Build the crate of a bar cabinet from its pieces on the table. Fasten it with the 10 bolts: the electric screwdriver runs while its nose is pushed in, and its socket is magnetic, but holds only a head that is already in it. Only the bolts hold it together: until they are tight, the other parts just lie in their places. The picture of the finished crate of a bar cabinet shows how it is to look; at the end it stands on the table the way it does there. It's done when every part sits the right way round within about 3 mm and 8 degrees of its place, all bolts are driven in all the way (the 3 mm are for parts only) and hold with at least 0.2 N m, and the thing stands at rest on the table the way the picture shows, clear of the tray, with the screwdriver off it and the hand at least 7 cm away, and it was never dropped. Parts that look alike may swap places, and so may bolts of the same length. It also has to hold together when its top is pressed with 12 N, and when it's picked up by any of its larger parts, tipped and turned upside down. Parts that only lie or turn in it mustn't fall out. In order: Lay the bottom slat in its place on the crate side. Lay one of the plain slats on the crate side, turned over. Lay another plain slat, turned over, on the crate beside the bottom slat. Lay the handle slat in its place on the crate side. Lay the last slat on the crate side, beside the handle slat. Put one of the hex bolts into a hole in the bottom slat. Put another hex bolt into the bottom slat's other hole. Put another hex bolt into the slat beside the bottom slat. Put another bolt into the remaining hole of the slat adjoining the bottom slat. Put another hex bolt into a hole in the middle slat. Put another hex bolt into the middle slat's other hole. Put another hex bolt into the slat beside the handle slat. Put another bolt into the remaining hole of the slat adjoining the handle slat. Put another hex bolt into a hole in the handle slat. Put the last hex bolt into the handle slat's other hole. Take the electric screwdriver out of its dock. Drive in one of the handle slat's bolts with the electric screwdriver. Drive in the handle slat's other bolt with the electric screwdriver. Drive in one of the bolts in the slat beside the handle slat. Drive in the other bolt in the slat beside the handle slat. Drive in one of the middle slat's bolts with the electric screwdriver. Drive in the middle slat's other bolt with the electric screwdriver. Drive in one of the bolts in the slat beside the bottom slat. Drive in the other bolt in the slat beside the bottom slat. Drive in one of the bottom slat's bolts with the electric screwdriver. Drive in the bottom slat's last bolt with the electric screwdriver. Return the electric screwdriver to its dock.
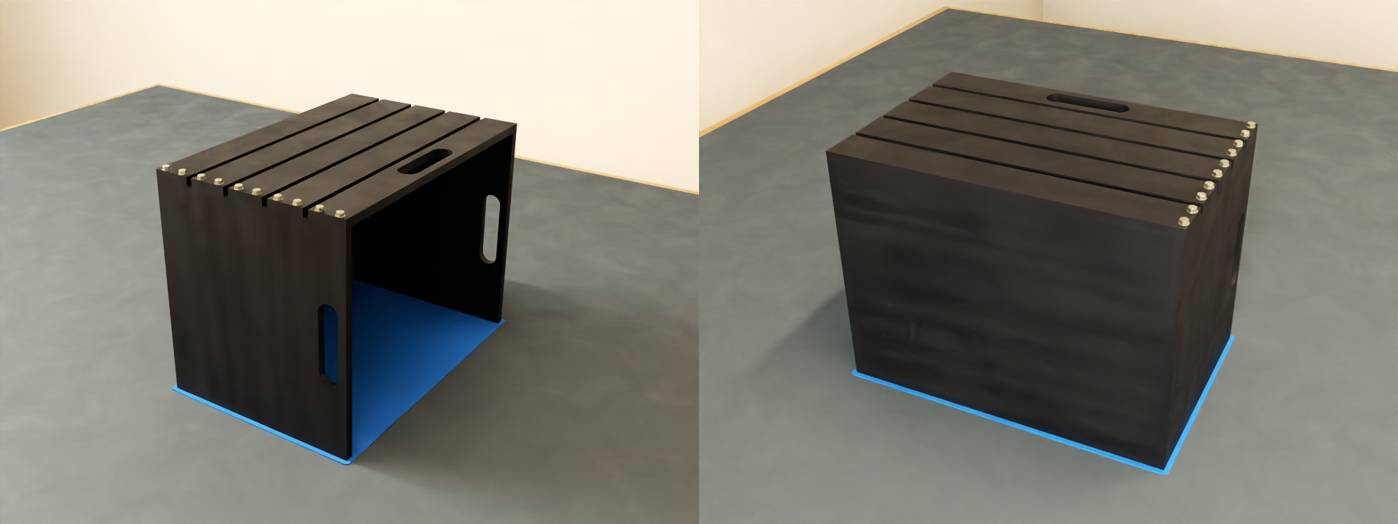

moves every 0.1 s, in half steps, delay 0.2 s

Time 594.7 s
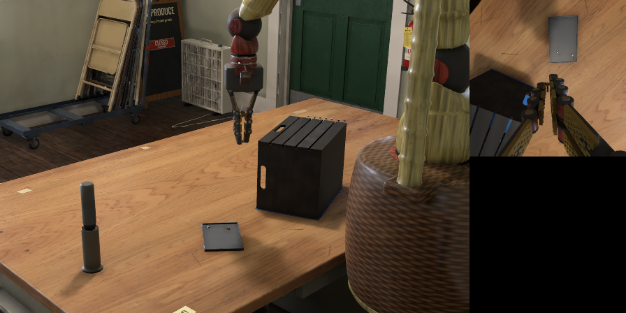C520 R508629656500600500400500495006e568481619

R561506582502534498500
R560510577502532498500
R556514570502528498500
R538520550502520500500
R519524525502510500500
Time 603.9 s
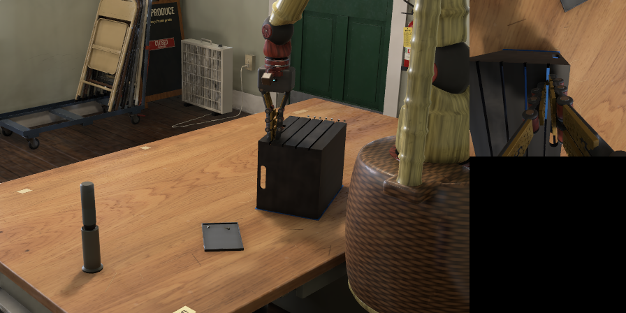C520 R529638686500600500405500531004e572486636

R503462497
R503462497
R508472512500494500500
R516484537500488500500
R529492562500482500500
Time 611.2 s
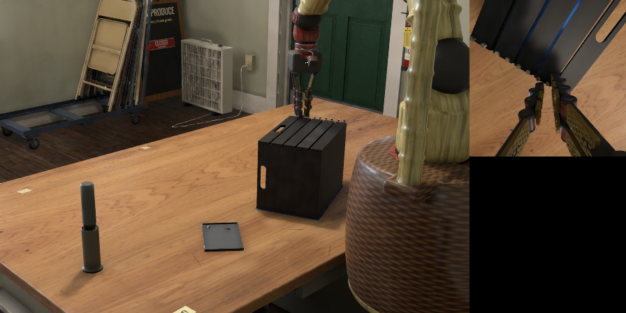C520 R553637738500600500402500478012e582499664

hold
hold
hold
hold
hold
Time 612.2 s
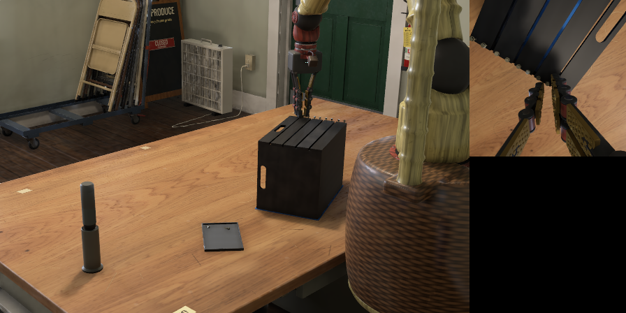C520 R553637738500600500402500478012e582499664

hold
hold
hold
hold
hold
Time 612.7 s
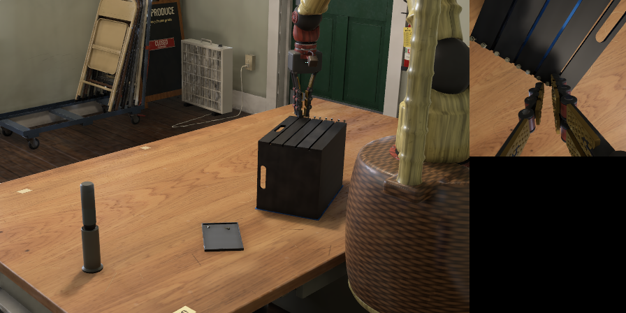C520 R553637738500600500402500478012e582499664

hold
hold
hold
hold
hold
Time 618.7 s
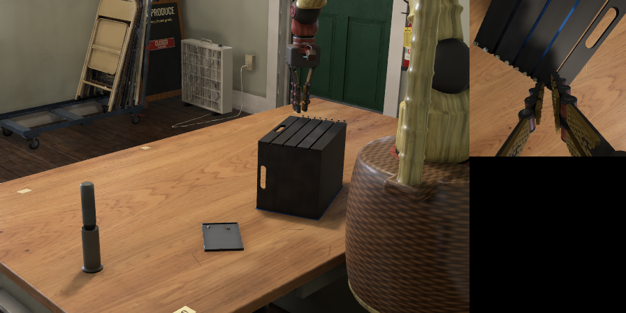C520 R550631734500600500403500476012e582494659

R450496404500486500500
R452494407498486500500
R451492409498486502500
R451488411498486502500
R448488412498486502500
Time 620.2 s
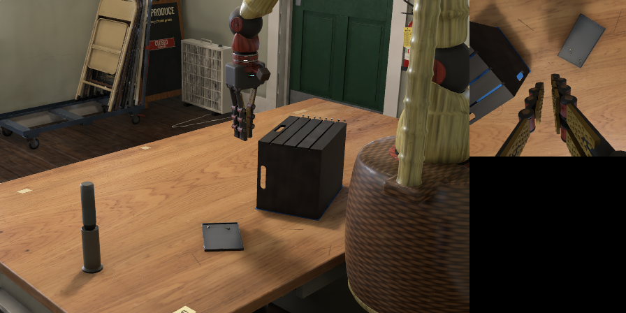C520 R507630661500600501420501440012e566483622

R489592467498484502500
R496602481498486502500
R499604487500486502500
R498602489500486502500
R496598491500486502500
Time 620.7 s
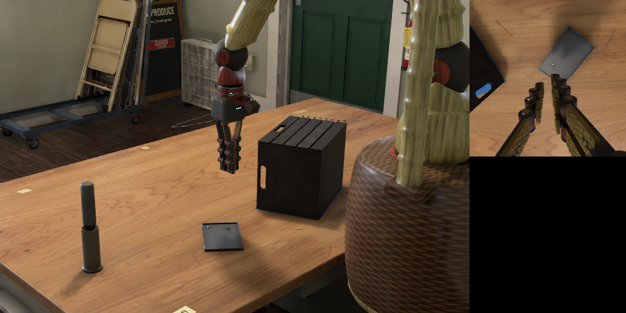C520 R500649648501600500429501430012e552493622

R496592491500486502500
R498580491502490502500
R500558498
R503532503500498502500
R503510503
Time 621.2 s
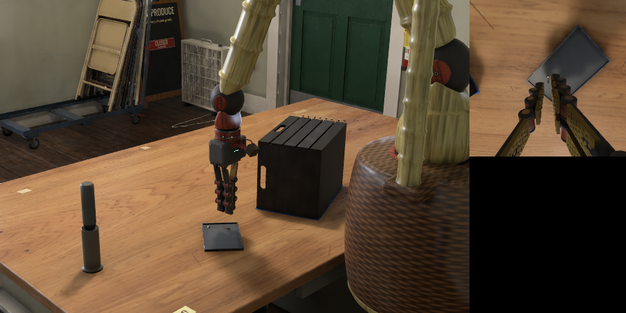C520 R498675645501600500438501422012e538511626

R502500500500500502500
hold
hold
hold
hold
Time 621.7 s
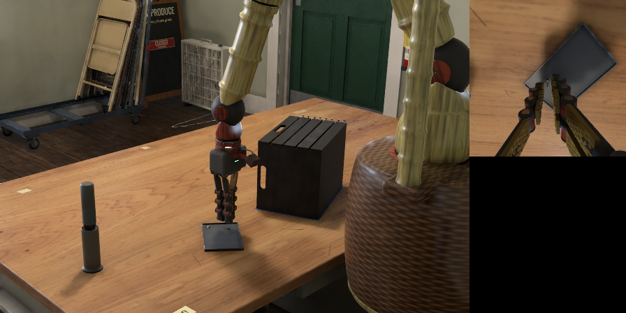C520 R498680645500600500438500421012e537514627

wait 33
R502500500
R502506502
R502510502
R502510502
R502508502
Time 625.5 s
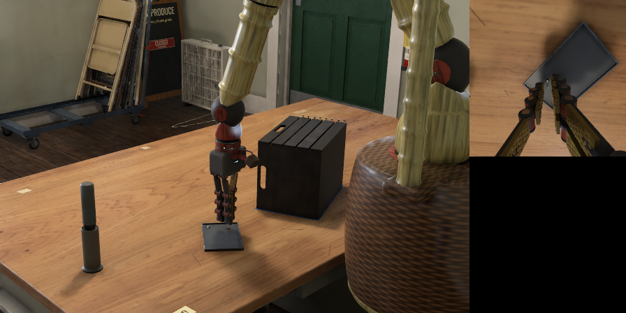C520 R498681645500600500438500421012e536515628

R502506502
R502508500
R502508500
R504510501
R502508500
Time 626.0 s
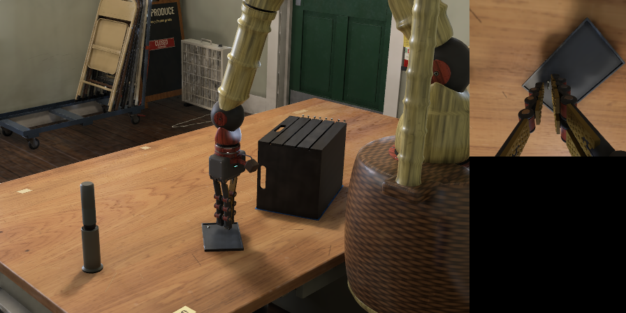C520 R498684646500600500438500421012e535518629

R502506500
hold
hold
hold
R504498499
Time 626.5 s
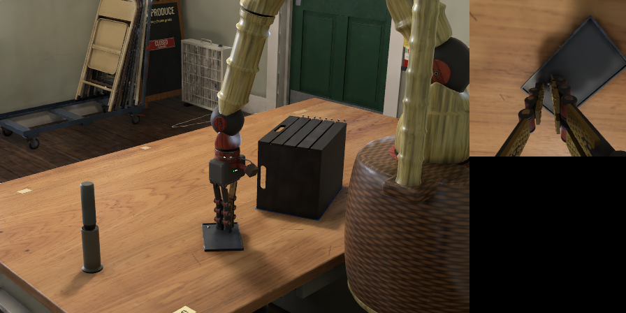C520 R498686646500600500438500421012e534520629

R504498499500502500488
hold
R502496500
hold
hold
hold
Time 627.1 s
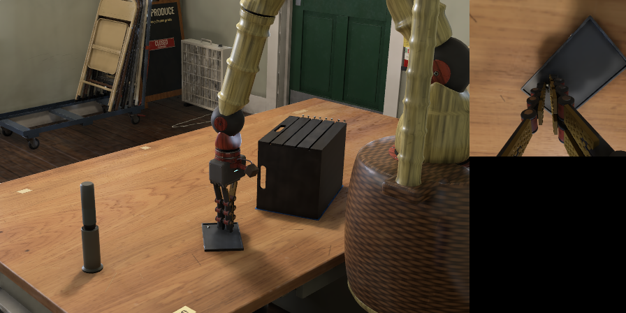C520 R498686646500600500437500422007e534520629

hold
hold
hold
hold
hold
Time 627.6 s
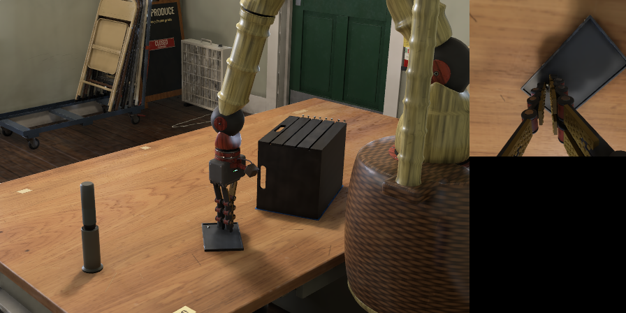C520 R498686646500600500437500422006e534520629

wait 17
R502484498
R504464499
R504434501500510502500
R503408503500524500500
R503394507500536500500
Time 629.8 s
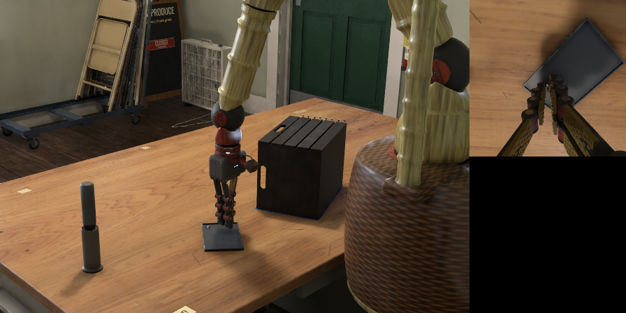C520 R498682646500600500437500422006e535517628

R506392508500542498500
R508392510500546498500
R505388515498546500500
R507388514498546500500
R511388513498546498500
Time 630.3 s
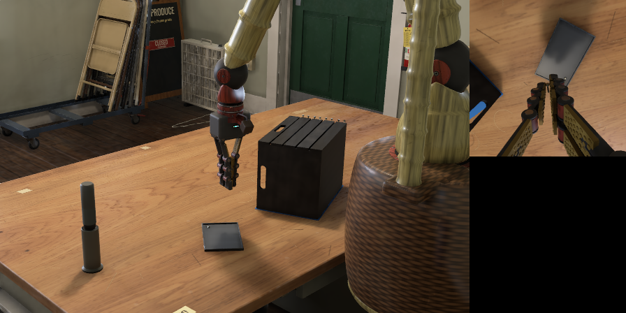C520 R499652648499600501412499453006e551494622

R529402527500548498500
R546418550500550498500
R562448570498550500500
R568472581498548498500
R569494586500546498500
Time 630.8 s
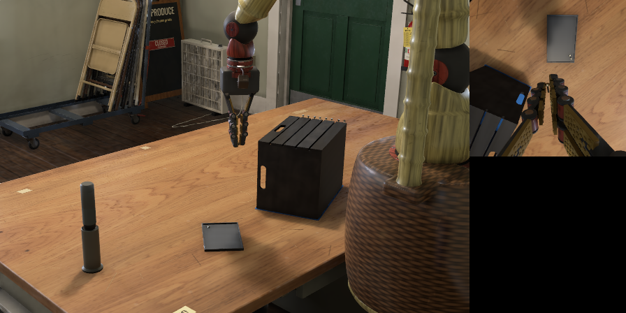C520 R506630656499600501400499490006e565483619

R566502587502546498500
R569510584502546498500
R568514577502542498500
R554522558502532498500
R531526534502518498500
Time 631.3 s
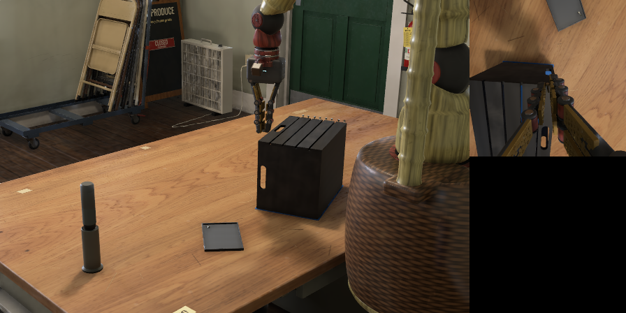C520 R523630678500600500405500532006e573482628

R513520513
R505508503
hold
hold
R502496500500502500500
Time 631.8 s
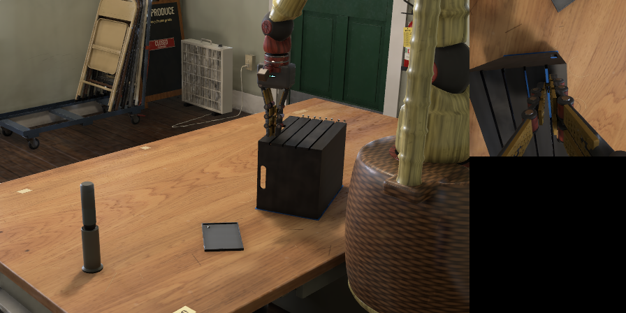C520 R529635685500600501409500542006e574485634

R502498500
hold
hold
hold
hold
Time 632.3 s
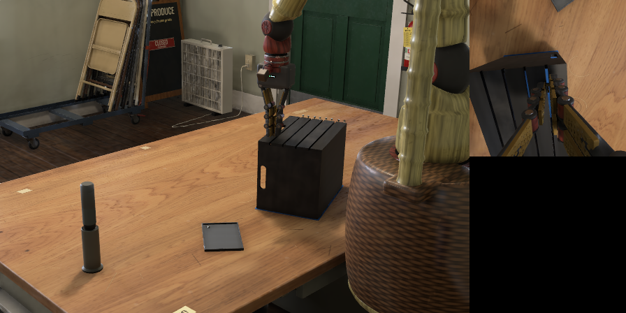C520 R529635685501600501410500543006e573485634

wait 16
R504502499500498502500
R504508499500496502500
R504510499
R502506500
hold
hold
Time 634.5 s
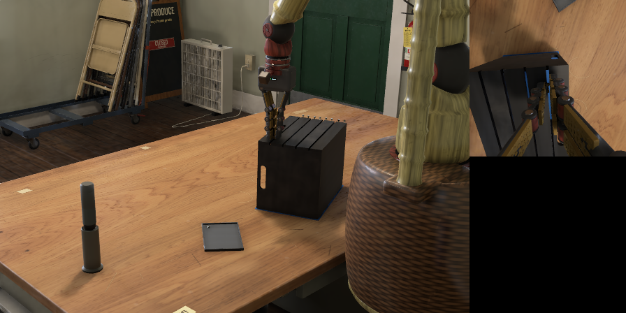C520 R529637685500600501409500542006e573485635

hold
hold
hold
hold
R502498498500500500514
R502498498500500500505
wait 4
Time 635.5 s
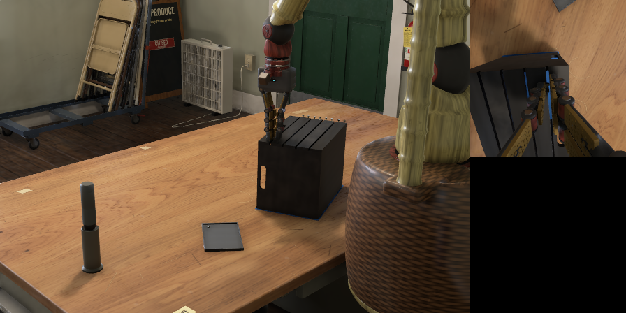C520 R529637684500600501409500542010e573486635

hold
hold
hold
hold
hold
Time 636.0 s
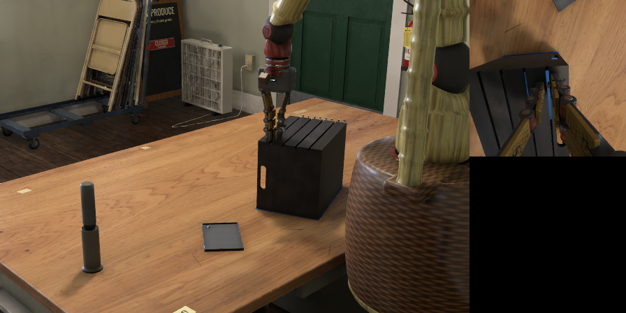C520 R529637684500600501409500542011e573486635

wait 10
R504496501
R503498505
R503498505
R503500503
hold
hold
hold
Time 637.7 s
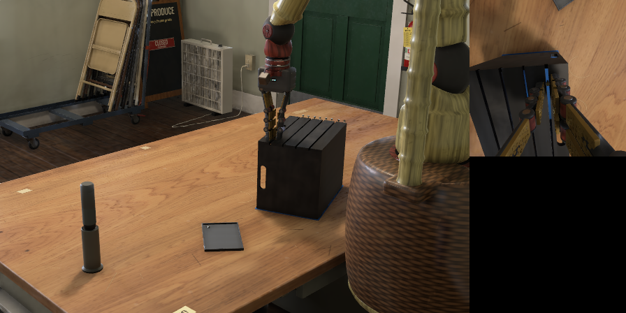C520 R529637685500600501409500542011e573486636

hold
hold
hold
hold
R502500500500498500489
R502500498
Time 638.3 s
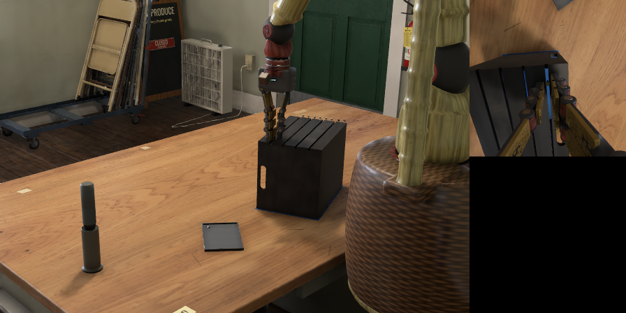C520 R529637685500600501409500542011e573486636

R502500498500500500500
hold
hold
hold
hold
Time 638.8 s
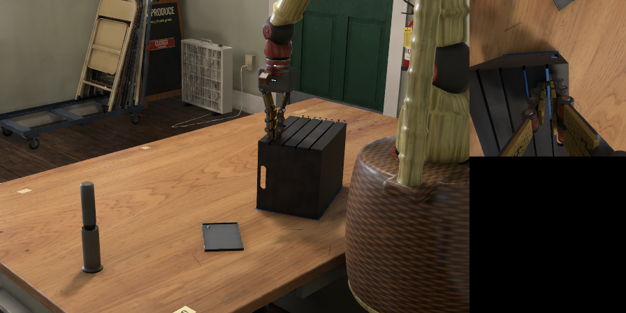C520 R529638685500600501409500541006e573486636

hold
hold
hold
hold
hold
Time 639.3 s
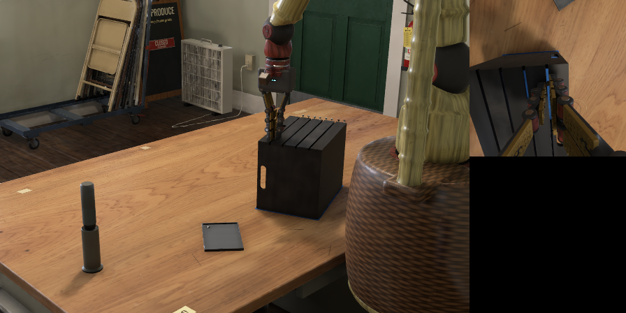C520 R529638685500600501409500541005e573486636

R502494498
R500480498
R500464498
R500460498
R505468507498498500500
R512484527498490500500
R518494554500480500500
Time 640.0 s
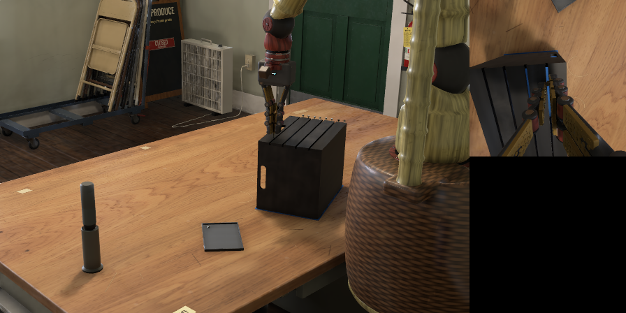C520 R529632685500600501409499541005e575483633

R529496579500472500500
R534492594500466500500
R537492597502464500500
R537494597502464500500
R537498597502462498500
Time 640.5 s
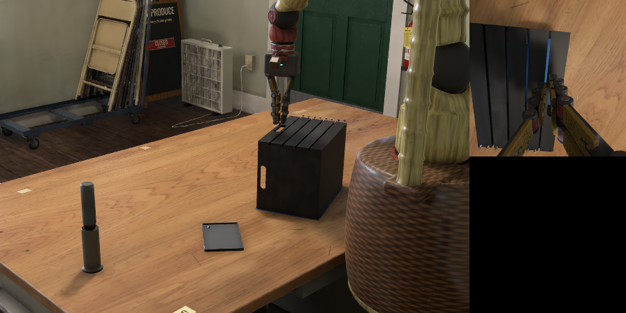C520 R534630700500600499403500522005e577486641

R537504597502462498500
R538506595502462498500
R534506586502468498500
R526506567502480500500
R517504549502490500500
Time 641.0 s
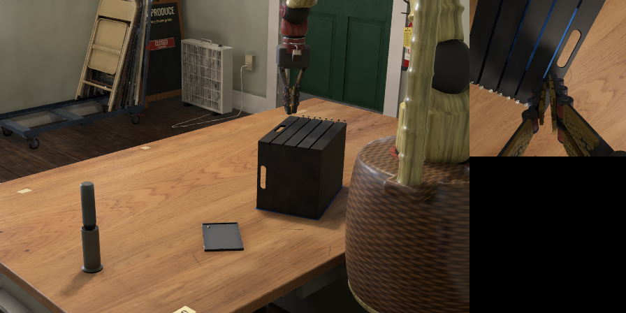C520 R544631727500600499401500488005e579493656

R511502533
R508498520
hold
hold
hold
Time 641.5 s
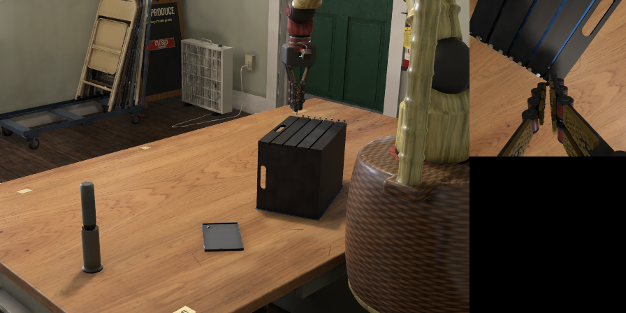C520 R548632740500600499402500478005e581498664

hold
hold
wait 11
R501498496
R499502494
R500504492
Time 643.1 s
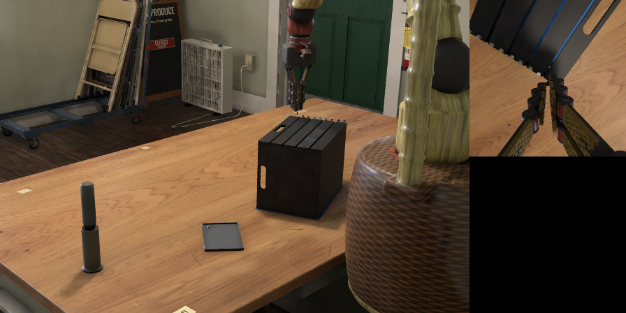C520 R548632740500600500402500478005e581498664

R497502493
hold
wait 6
R501498496
R503498497
R503498497
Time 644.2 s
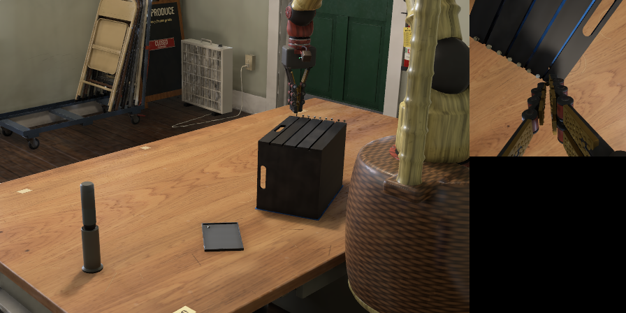C520 R548634739500600500402500478005e580499664

R502498498
R500500498
R500502498
R498502498
R498502498
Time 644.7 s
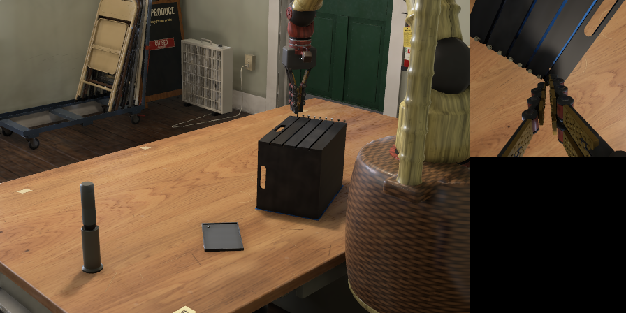C520 R549634740500600500402500478005e581499664

R498500498
R500502498
R500502498
R501502496
R501502496
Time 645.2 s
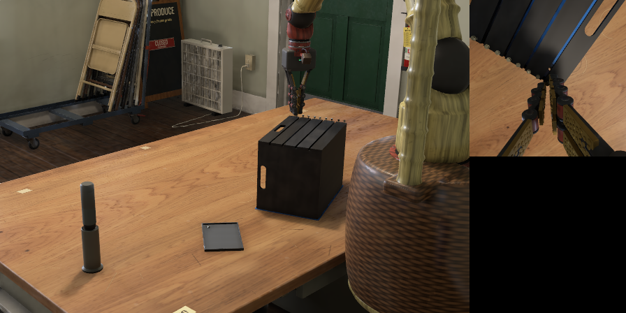C520 R548636740500600500402500478005e580500665

hold
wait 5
R501500496
R501498496
R501496496
hold
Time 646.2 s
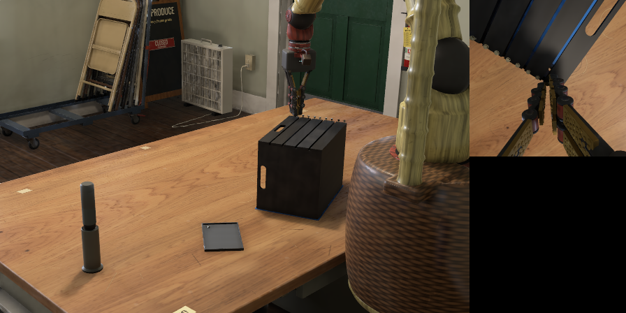C520 R548636740500600500402500478005e580500665

R501498496
hold
R501500496
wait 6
R501498496500500500514
R501498496500500500506
hold
hold
hold
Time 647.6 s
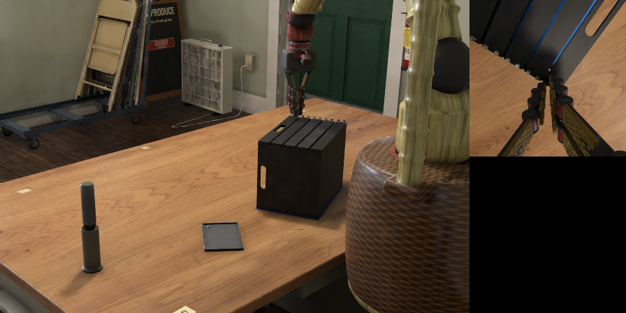C520 R548636740500600500402500478005e580500665

hold
R500498498
hold
hold
hold
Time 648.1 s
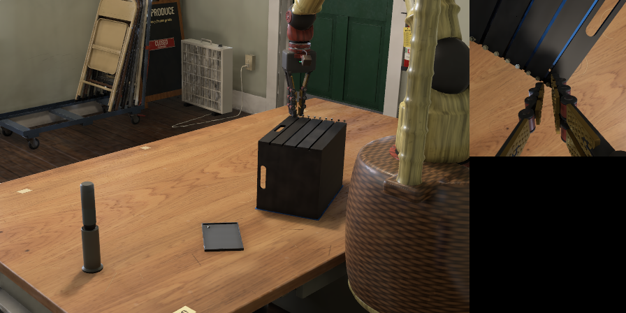C520 R548637739500600500402500478012e580500665

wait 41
R501486496
R501470496
R490464481500492500500
R468472450500478500500
R450482423500466500504
